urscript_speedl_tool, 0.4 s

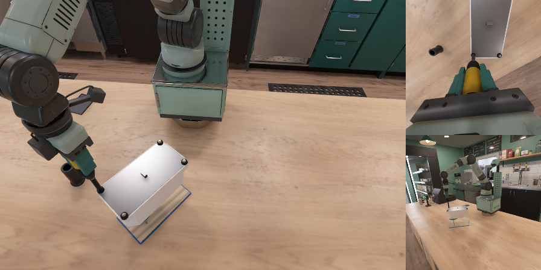R -252 433 271, 0 100 0, 86 0 -52, 32. Camera 756, 1 78 63, 100 -1 0

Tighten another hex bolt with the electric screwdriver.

speedl(in_tool([0.000, 0.002, -0.030, 0.00, 0.00, 0.00]), a=5)
rq_move(255)
